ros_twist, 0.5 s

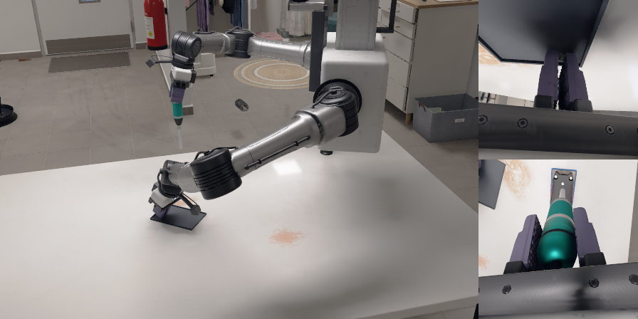R 553 -31 310, 24 10 -97, 36 -93 -1, 32. L 557 212 26, 41 -20 -89, 45 90 0, 6. Base. Camera 62 1579 948, 16 -87 -46, -99 -17 -2

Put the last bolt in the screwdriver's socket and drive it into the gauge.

right_twist: {linear: {x: 0.000, y: 0.000, z: 0.000}, angular: {x: 0.00, y: 0.00, z: 0.00}}
right_gripper: {position: 0.000}
left_twist: {linear: {x: -0.004, y: -0.002, z: -0.003}, angular: {x: 0.00, y: 0.00, z: 0.05}}
left_gripper: {position: 0.021}
cmd_vel: {linear: {x: 0.000, y: 0.000}, angular: {z: 0.000}}
